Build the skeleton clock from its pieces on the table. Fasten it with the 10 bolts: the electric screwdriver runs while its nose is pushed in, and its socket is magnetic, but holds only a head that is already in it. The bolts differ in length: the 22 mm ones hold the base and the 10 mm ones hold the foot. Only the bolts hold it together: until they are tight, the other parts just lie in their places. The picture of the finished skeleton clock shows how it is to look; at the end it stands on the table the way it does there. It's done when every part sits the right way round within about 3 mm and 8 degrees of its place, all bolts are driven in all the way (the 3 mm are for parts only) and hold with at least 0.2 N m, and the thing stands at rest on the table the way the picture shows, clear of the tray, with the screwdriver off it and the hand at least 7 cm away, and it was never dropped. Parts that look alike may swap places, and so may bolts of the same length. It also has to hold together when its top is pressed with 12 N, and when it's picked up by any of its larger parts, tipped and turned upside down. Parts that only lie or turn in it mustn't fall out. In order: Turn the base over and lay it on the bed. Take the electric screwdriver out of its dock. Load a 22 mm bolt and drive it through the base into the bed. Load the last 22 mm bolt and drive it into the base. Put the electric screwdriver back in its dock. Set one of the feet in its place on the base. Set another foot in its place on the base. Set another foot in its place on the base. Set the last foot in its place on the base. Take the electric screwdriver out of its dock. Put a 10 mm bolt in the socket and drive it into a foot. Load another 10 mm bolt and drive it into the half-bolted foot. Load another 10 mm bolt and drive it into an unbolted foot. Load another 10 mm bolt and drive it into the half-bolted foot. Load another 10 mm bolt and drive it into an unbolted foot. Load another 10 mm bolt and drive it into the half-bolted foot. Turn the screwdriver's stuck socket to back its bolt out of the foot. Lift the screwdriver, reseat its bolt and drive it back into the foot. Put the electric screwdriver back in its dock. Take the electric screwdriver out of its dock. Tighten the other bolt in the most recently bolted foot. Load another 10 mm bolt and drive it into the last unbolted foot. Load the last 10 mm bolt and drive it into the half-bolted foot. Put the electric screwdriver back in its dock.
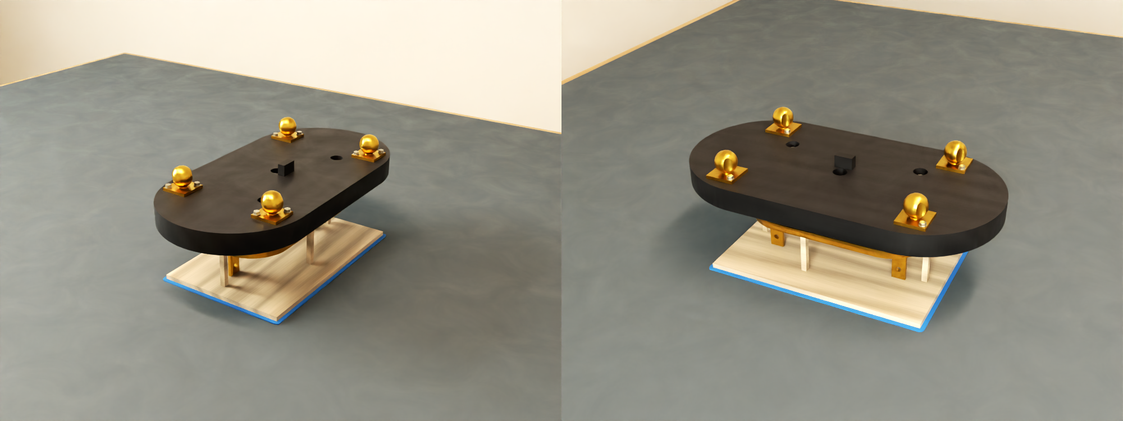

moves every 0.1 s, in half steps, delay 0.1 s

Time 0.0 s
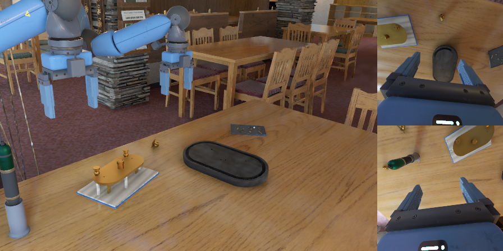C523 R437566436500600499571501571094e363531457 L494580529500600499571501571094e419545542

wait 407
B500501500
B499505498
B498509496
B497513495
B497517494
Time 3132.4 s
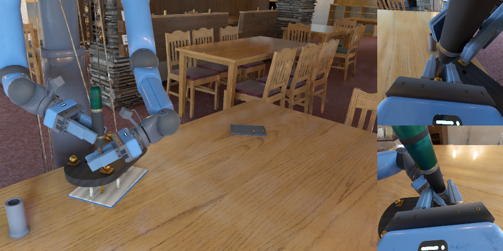C523 R447588453588539473471499404037e357573538 L439607449415537462460504592024e465560544

R498498498504500499500 L500500498506500497500
R497498494506500499500
R499500494506500497500 L498500500502500500476
R499500494506500497500
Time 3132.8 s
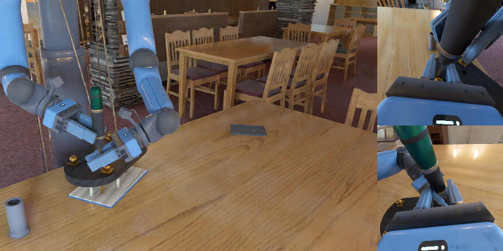C523 R446588452588539474471502404037e357574537 L439607449416539462460503592024e465560543

R497500494
R497500494504500499500
R497500492506500499500
hold
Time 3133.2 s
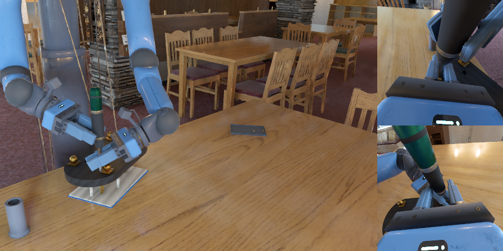C523 R446588451589539476471506404038e358574536 L439607449416539462460503592014e465560543

hold
hold
hold
hold
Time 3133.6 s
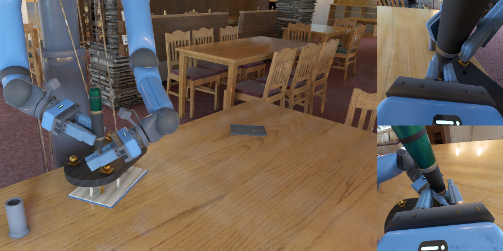C523 R446588451589539477472508404038e359574535 L439607448416539463460502592014e465560543

R495500493502502498500 L500500502500498500500
R494500489506502497500 L500500500502492500500
R494500487506502499500 L502500498500486500500
R497500490502502500500 L502500500500484500500
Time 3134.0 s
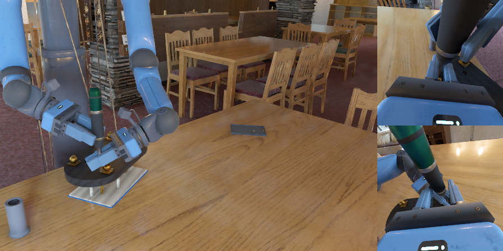C523 R446588451590539478472510404039e359574535 L439607448417539460458502591014e465561544

R497500492498504500500 L502500500498482500500
R495500495496504501500 L502500500498484500500
L502500500498484498500
R497500492 L502500498498484498500
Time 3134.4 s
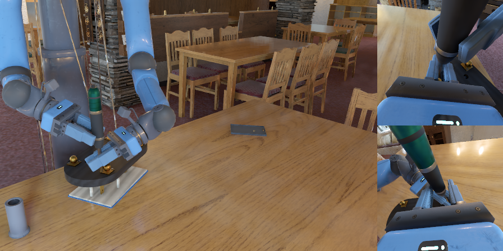C523 R446588451590538478472509404038e359574535 L439607447422539450447503585014e463564550

R497500490504502499500 L502500498498484498500
R496500488506502499500 L502502498498484498500
L502502498498484498500
R497500490500504500500 L502500498498484498500
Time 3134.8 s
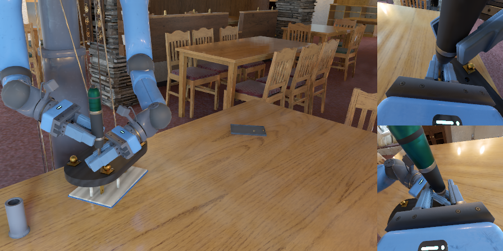C523 R446588451590539479473512404039e359574534 L440607447429539441437503578014e460567555

R497500492498504500500 L502500500496482499500
R497500494496504501500 L502500498495482497500
L502500498497484496500
R497502490500502500500 L502500498497484496500
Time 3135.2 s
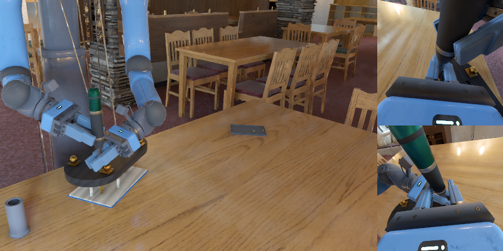C523 R446588451590538478472510404038e359574535 L441607446437539433428503569014e458569561

R496502488504502499500 L502500498497484496500
R494502489506502499500 L502500498495484497500
L502500500495484497500
R496500488500504502500 L502500500495484497500
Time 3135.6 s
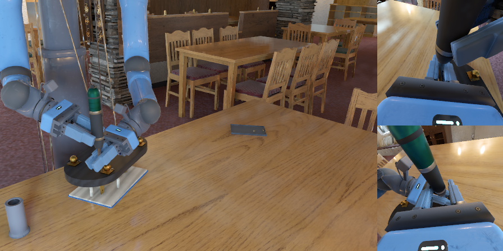C523 R446589451590538480473512404039e359574534 L441607445446539426420504560014e456571565

R497500490498504502500 L502500500495484497500
L502502500495484497500
R496500488 L502502500497484494500
L502502500497484494500
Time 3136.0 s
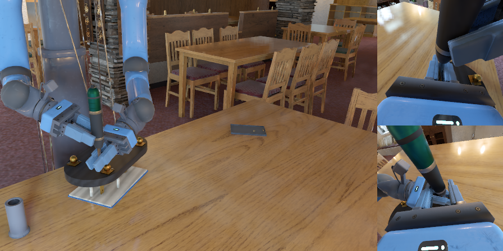C523 R446589451590538479473512404039e359574535 L442607445455538419414505550014e454572569

L502502500497488496500
L500502500497494496500
hold
hold
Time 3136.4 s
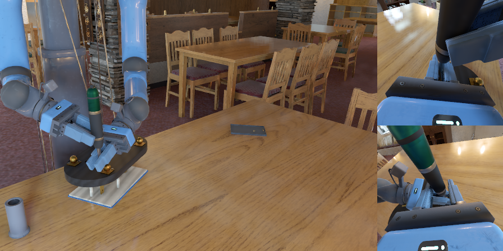C523 R446588451590538479473512404039e359574534 L443607445463538416410505542014e453572572

hold
hold
hold
hold
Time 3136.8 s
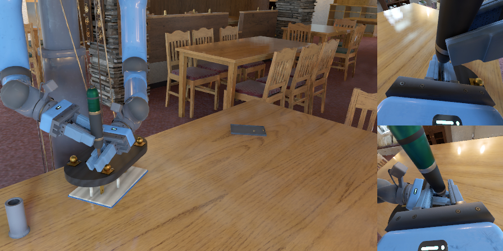C523 R446588451590539479473512404039e359574534 L443607445463538415409505542014e453572572

hold
hold
hold
hold
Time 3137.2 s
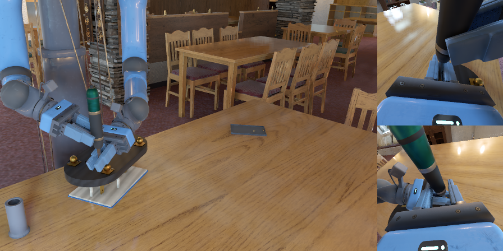C523 R446588451590539479473512404039e359574534 L443607445463538415409505542014e453572572

hold
hold
hold
hold
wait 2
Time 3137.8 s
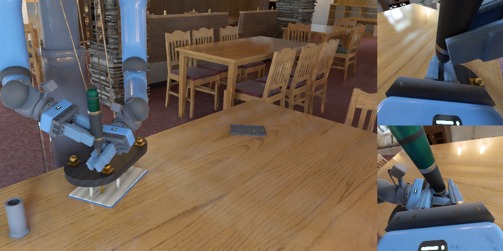C523 R446588451590539479473512404039e359574534 L443607445463538415409505542014e453572572

hold
hold
hold
hold
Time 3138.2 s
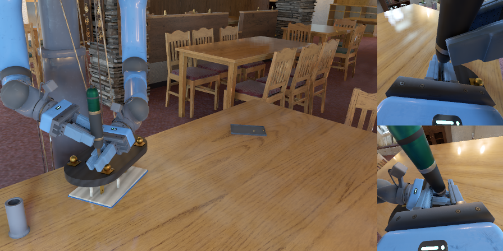C523 R446589451590539479473512404039e359574534 L443607445463537415409505542014e453572572

hold
hold
hold
hold
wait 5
